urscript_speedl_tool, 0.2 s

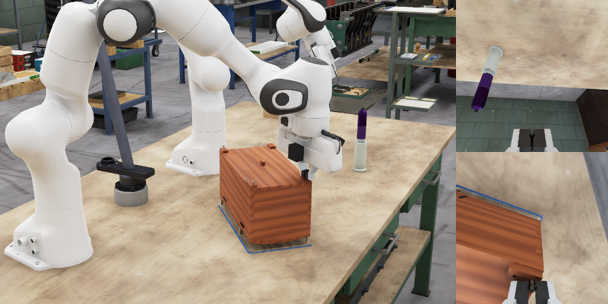R 191 563 1521, -3 100 4, 56 5 -82, 6. L 360 465 2242, 43 89 -17, 38 0 92, 2. Camera 757, 0 32 95, 100 1 0

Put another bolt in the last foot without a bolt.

speedl(in_tool([-0.002, -0.002, 0.000, 0.00, 0.09, 1.97]), a=5) # right
rq_move(255) # right
speedl(in_tool([-0.169, -0.160, 0.005, 0.65, -0.42, 1.02]), a=5) # left
rq_move(255) # left
